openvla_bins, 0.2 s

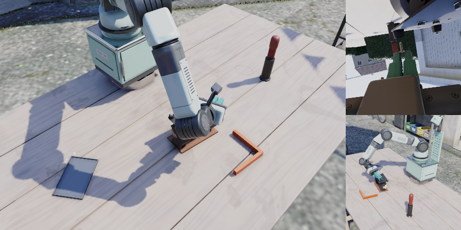R 148 -42 973, 43 -30 85, -89 -33 33, 7. Camera 814, -1 -71 -71

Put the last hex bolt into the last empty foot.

127 131 129 149 135 120 0
